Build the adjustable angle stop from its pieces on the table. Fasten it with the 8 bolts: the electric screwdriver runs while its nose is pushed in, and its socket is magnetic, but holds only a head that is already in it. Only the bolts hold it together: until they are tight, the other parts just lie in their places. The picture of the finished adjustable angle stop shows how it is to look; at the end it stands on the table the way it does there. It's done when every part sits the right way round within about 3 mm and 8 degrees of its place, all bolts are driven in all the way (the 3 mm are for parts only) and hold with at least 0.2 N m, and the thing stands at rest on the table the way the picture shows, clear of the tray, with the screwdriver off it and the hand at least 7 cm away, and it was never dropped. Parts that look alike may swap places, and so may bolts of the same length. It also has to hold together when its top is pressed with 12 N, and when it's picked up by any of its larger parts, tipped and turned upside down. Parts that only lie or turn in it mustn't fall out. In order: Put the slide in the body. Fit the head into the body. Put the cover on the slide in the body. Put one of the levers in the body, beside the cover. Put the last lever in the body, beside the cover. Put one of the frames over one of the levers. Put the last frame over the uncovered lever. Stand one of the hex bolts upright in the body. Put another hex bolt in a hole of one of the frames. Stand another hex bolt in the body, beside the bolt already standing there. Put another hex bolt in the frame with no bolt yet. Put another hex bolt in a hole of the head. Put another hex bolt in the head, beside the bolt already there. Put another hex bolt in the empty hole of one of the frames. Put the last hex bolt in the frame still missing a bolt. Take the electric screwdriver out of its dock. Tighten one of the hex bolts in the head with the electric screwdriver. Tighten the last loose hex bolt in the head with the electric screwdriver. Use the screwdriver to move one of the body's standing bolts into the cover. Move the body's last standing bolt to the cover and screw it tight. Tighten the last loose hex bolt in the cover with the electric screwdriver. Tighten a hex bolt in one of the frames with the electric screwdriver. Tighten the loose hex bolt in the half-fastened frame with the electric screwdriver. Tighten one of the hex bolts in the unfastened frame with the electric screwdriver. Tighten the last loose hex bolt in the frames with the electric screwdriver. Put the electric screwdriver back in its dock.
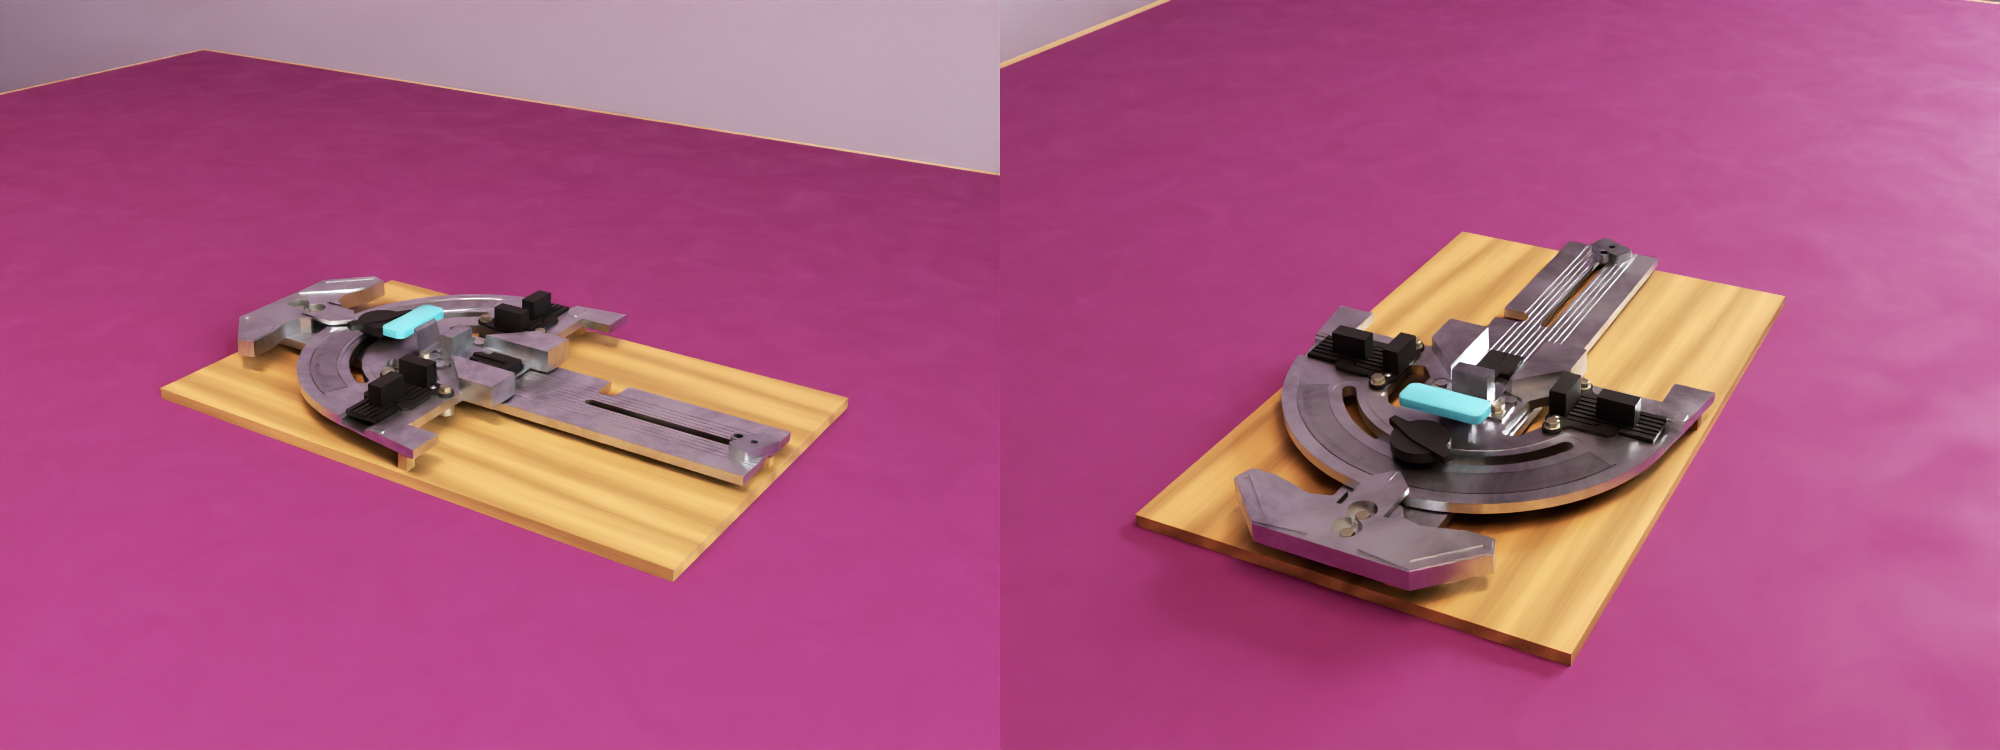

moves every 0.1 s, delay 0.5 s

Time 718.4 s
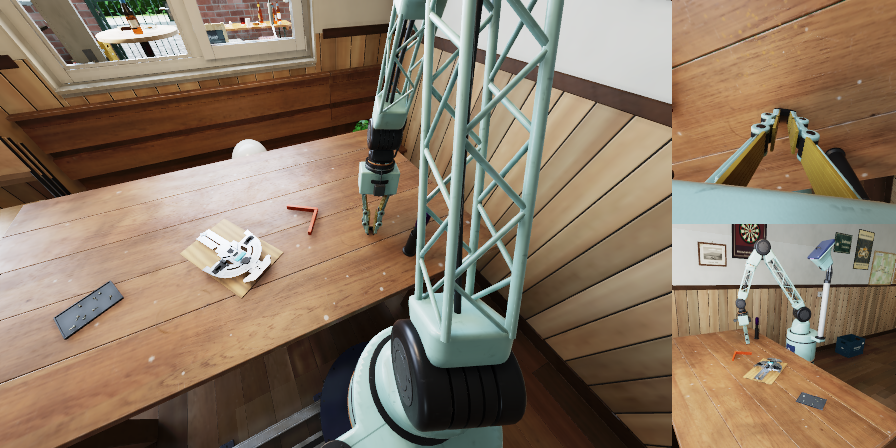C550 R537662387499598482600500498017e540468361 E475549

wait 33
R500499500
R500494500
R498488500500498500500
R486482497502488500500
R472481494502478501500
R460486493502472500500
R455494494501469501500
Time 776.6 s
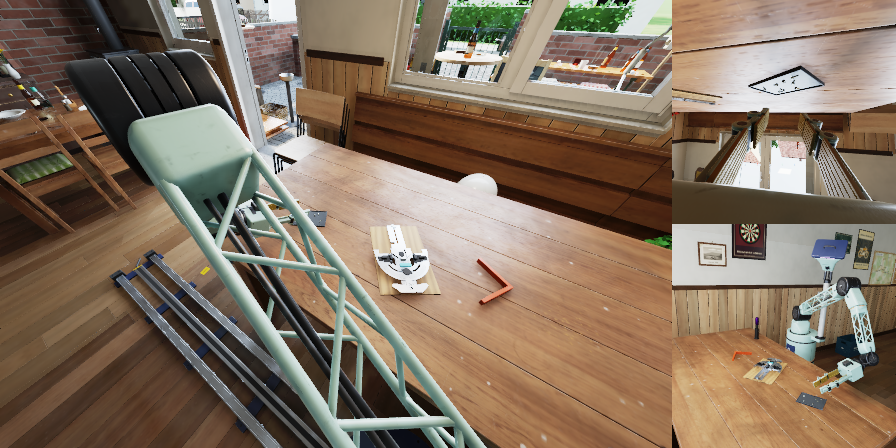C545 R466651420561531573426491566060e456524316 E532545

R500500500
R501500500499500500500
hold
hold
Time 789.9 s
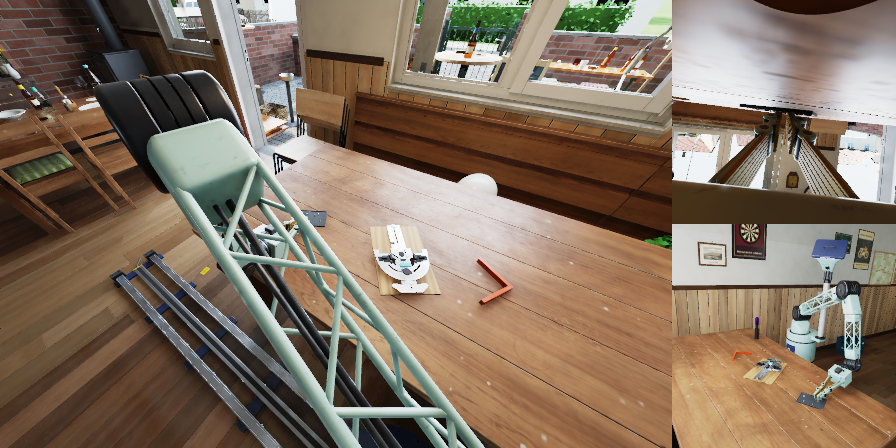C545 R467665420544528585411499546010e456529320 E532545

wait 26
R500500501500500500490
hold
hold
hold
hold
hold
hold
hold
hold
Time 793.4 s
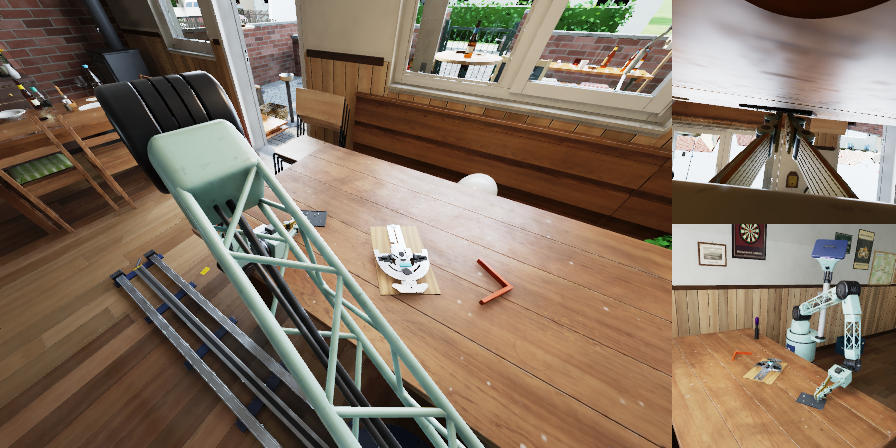C545 R467665420544528585411499546006e456529320 E532545

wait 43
R500494500
R501488500501501501500
R508483502502507508500
R516481505505514517500
R525485505506519522500
R530490505507521523500
R532495505508522523500
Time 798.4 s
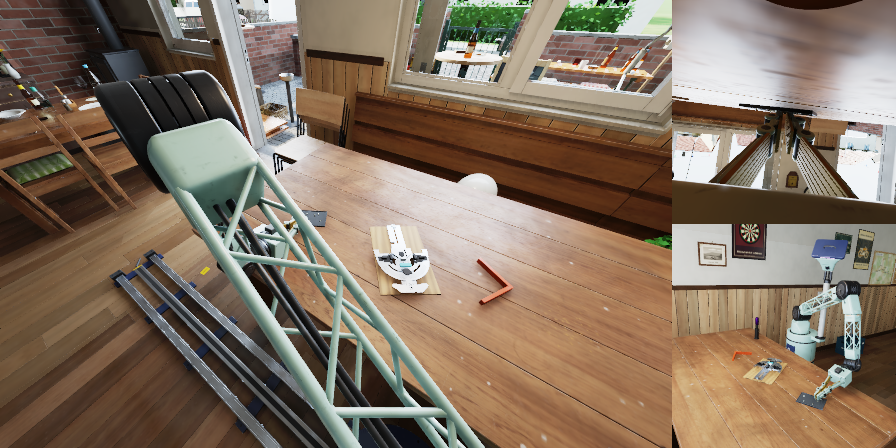C545 R468662420544528585411499546005e457527319 E532545

R531496504508523524500
R530496503508523523500
R529497502508524523500
R529498501509524522500
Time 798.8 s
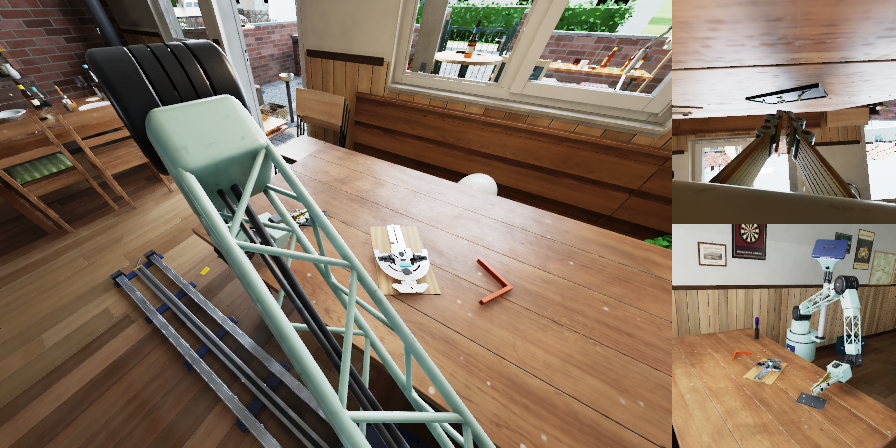C545 R477656422555536576431469565005e464519320 E532545

R528498499509524522500
R529499499509524521500
R531499500509525520500
R531499499509526520500
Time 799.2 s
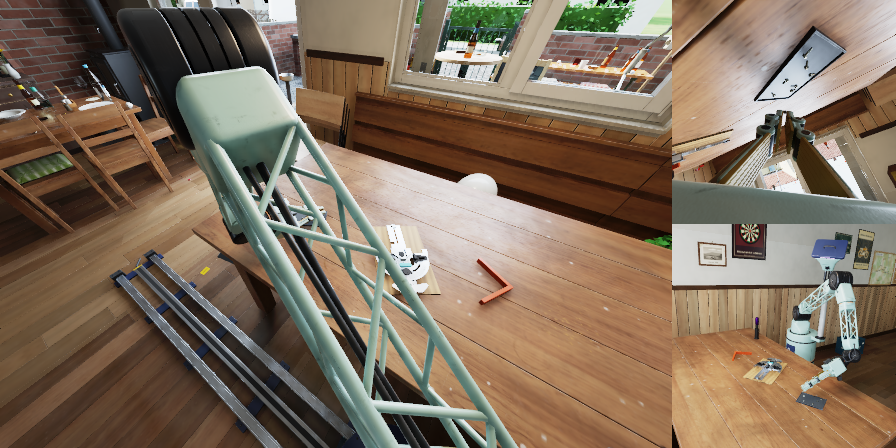C545 R491655423564548560472441576005e474514323 E532545

R530499497509526520500
R529500497509526519500
R529500497509526518500
R528500497509527518500
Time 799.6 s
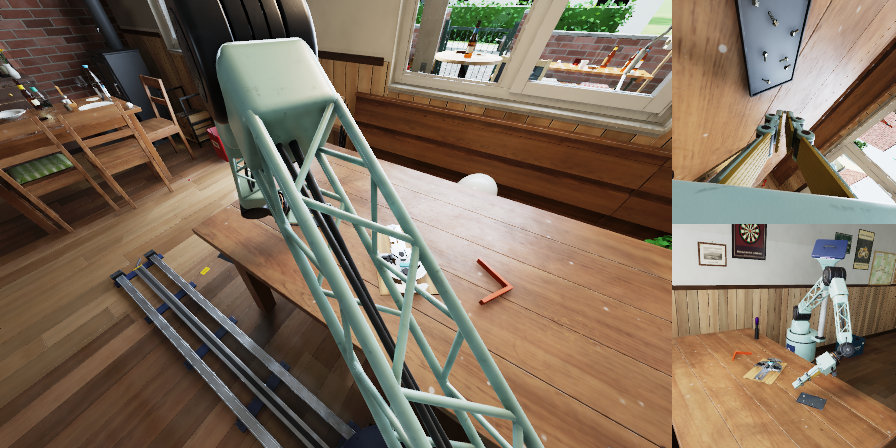C545 R502654423566559546514429569005e485508326 E532545

R526499496509528517500
R526499496509528517500
R528500496509528516500
R529500495508528515500
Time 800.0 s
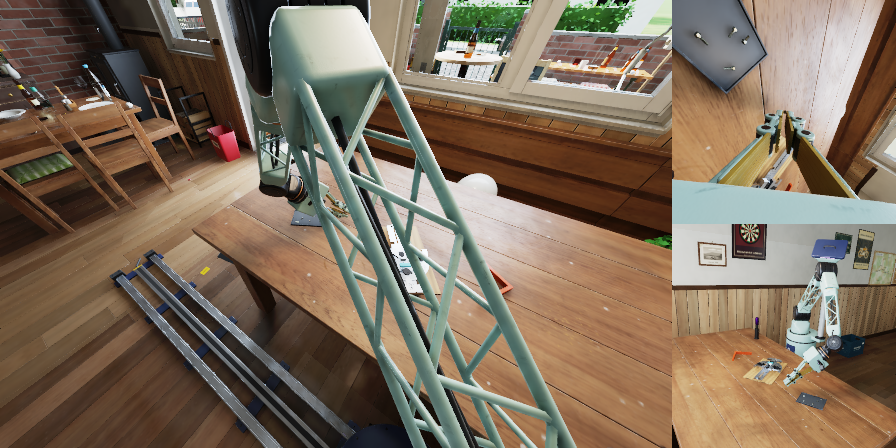C545 R514654422562572531558432544005e499502329 E532545

R528499495508529515500
R527500494508530514500
R526500494507530514500
R524501494507530513500
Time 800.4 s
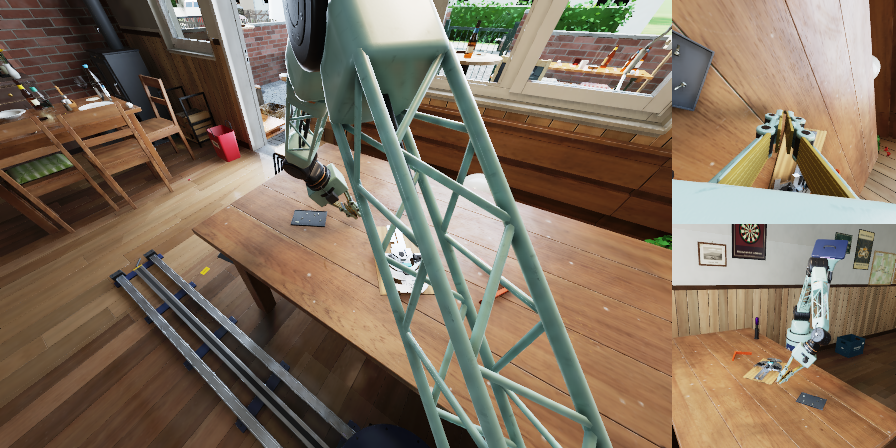C545 R528654420551584517586449497005e513497330 E532545

R524502493506530513500
R523502492506530512500
R523502490505531512500
R522502488505531512500
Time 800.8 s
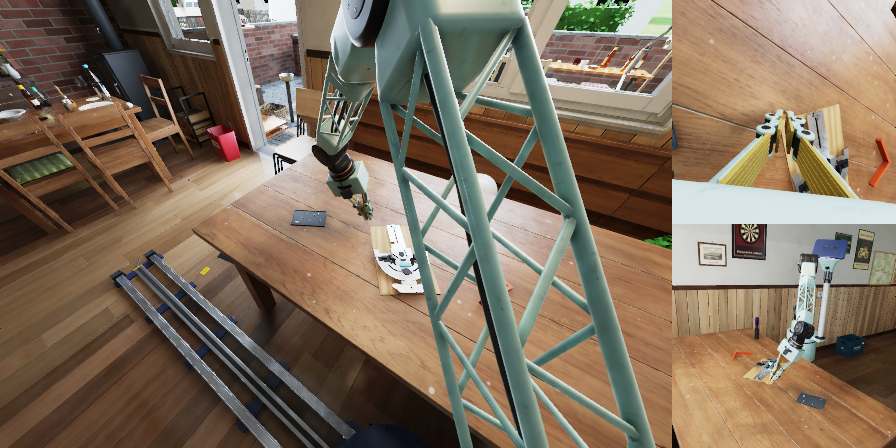C545 R540654418538592508583470453005e528492330 E532545

R521503486504531511500
R518504483503530510500
R516504482502528509500
R513504483501520506500
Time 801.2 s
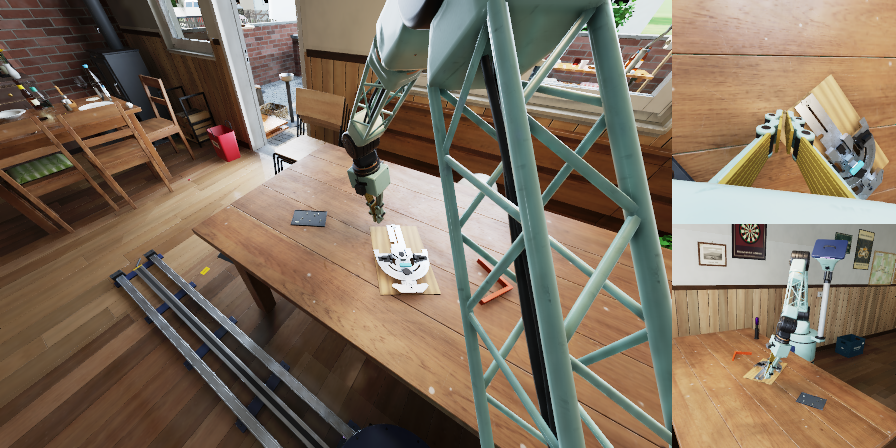C545 R548655415525597504560487421005e541488330 E532545

R509504487499513504500
R504503492
R501500497499502500500
hold
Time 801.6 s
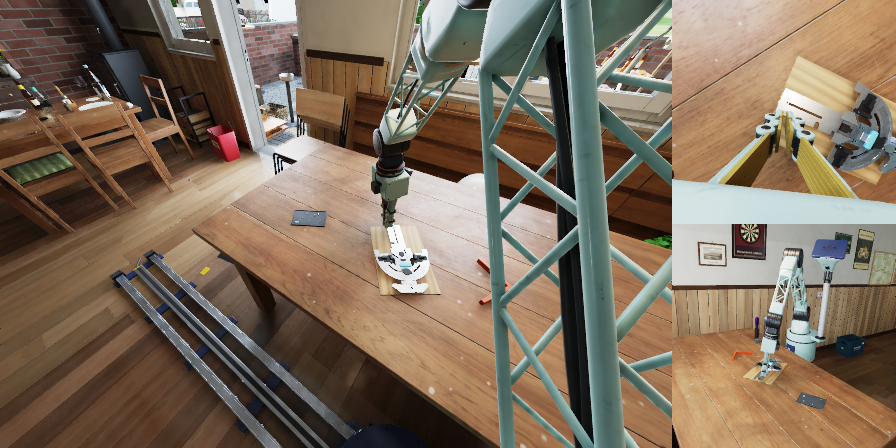C545 R557656409511599502519500402005e553485327 E532545

hold
hold
hold
hold
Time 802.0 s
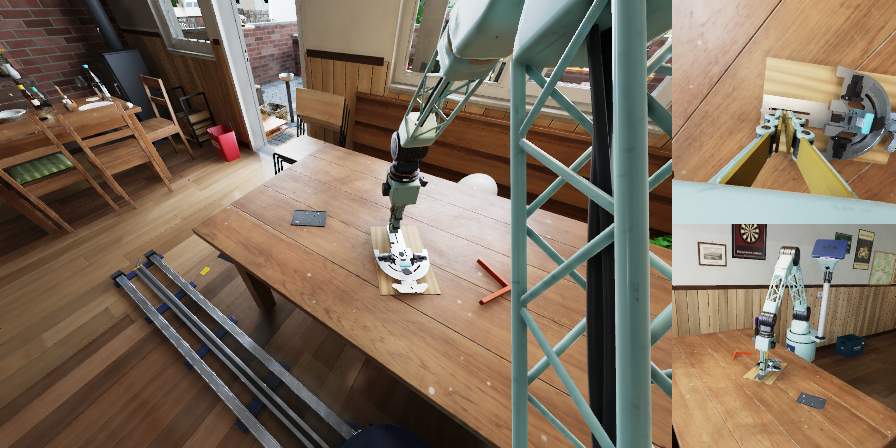C545 R560657404505600500502500400005e556484326 E532545

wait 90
R500501500499500501500
R500502501
R500503501499500501500
R500503501
hold
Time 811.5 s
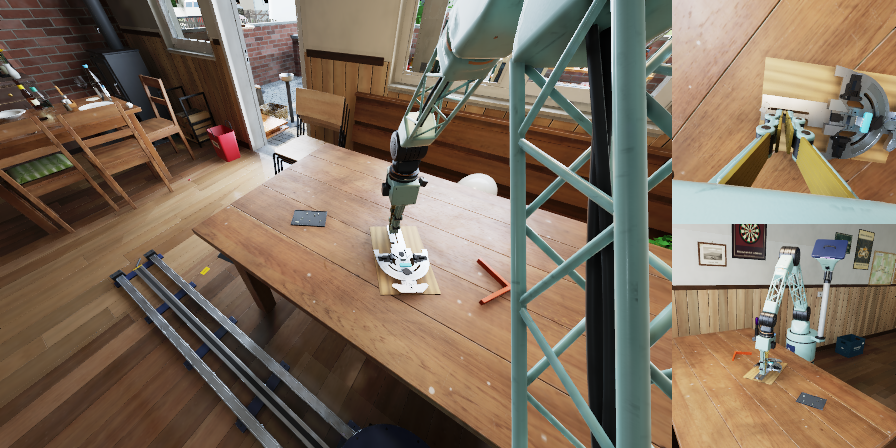C545 R560657404506600500501500400005e556484326 E532545

hold
hold
hold
hold
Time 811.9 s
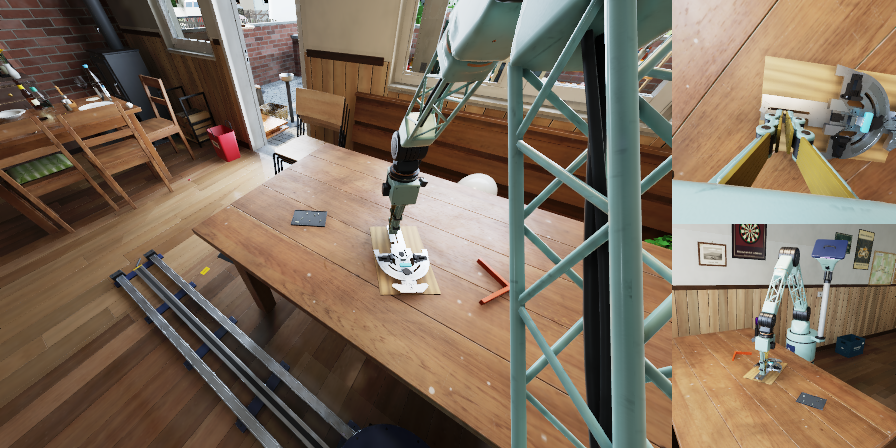C545 R560658404505600499501499400005e556485327 E532545

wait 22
R500501500
R500502500
R500502500
R500502500
R500502500
R500503500
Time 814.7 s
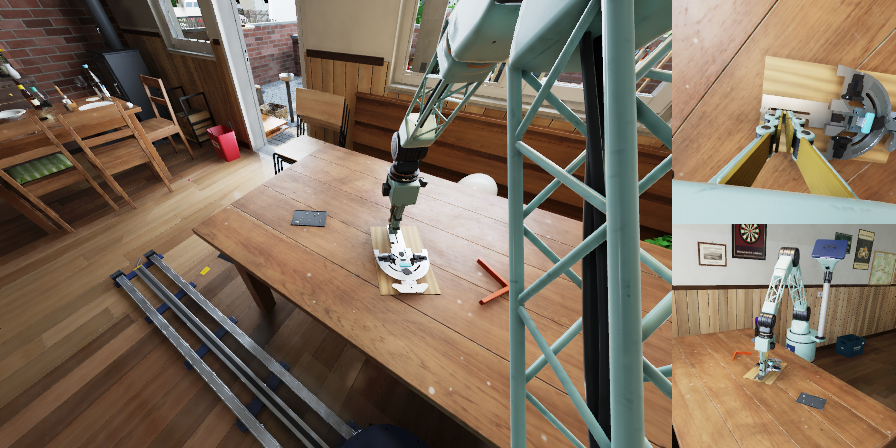C545 R560659405505600499501499400005e556485328 E532545

R500503500
R500503500
hold
hold
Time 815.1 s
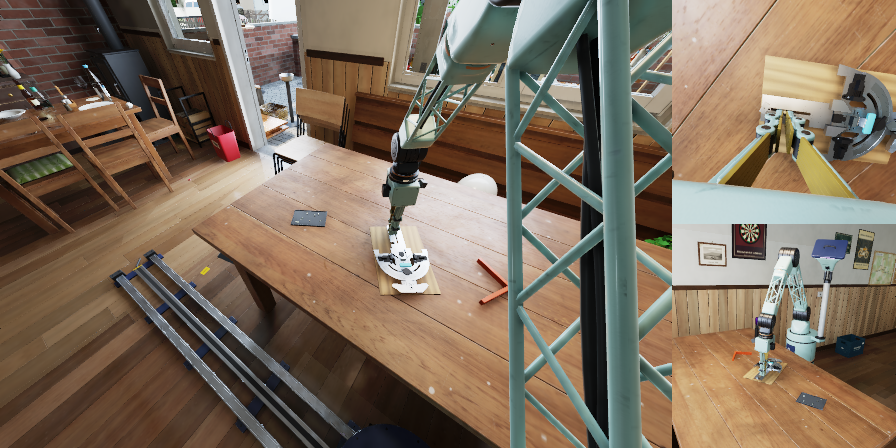C545 R560660405505600499501499400005e556486328 E532545

hold
hold
hold
hold
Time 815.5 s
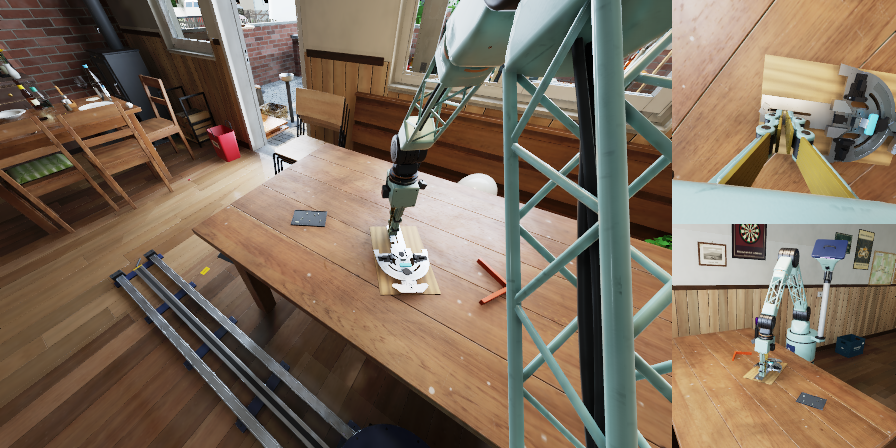C545 R560661405505600499501499400005e556486329 E532545

hold
hold
R500500500500500500514
R500500500500500500505
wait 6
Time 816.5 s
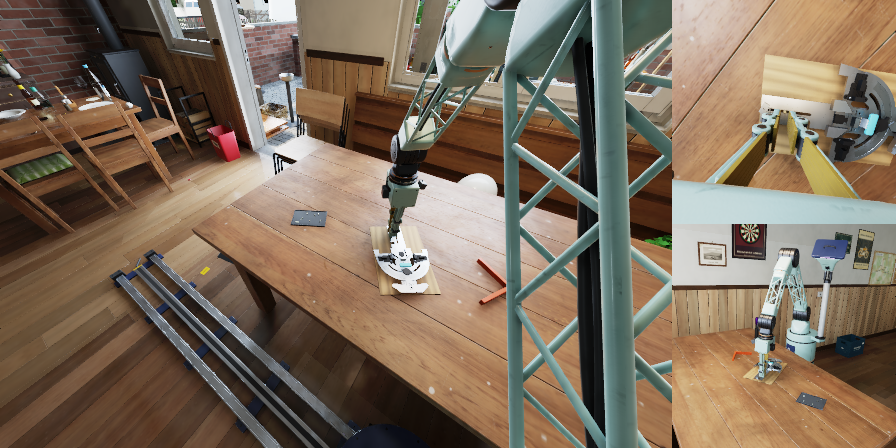C545 R560661405505600499501499400010e556486329 E532545

hold
hold
hold
hold
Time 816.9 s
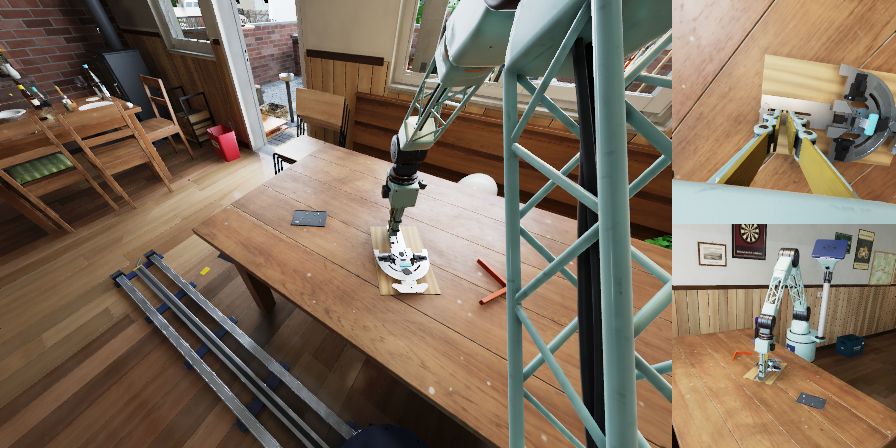C545 R560661405505600499501499400011e556486329 E532545

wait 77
R500499500
R499493500500499500500
R498487500499495500500
R492481500497485498500
R484481502495475496540
R476483504493470495540
R473487507492468494540
R472492507490467494540
R471495507490468494540
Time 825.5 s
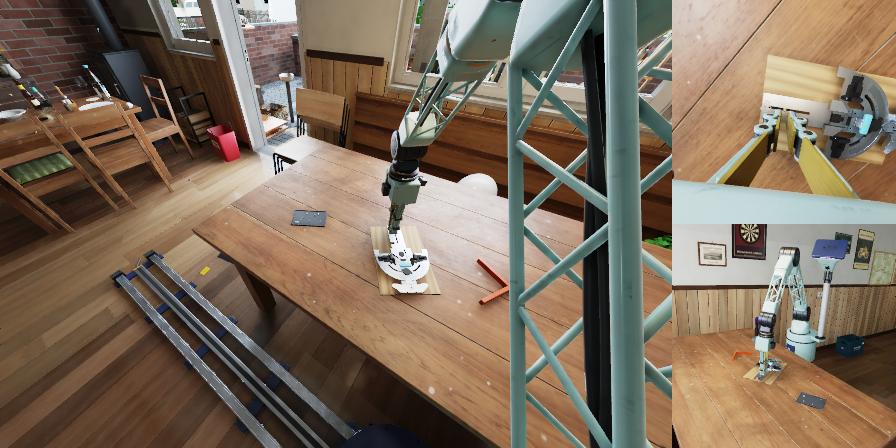C545 R558654405506600498517497402011e555484326 E532545

R470497507489468493540
R469497506489468493540
R469499507488468493534
R469498507487469493500
